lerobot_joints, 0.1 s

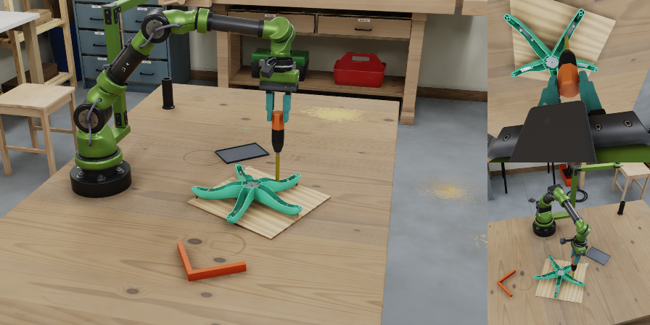R joints -9 34 2 64 -41 101 -109, 499 64 230, 1 -14 -99, 100 1 1, 31. Camera 788 -1380 809, -23 87 -44, 97 25 -1
{"j1.pos": -9.4, "j2.pos": 33.7, "j3.pos": 2.4, "j4.pos": 63.8, "j5.pos": -40.6, "j6.pos": 100.9, "j7.pos": -109.1, "grip.pos": 33}

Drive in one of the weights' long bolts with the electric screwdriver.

{"j1.pos": -9.4, "j2.pos": 33.7, "j3.pos": 2.4, "j4.pos": 63.8, "j5.pos": -40.6, "j6.pos": 100.9, "j7.pos": -109.1, "grip.pos": 23}
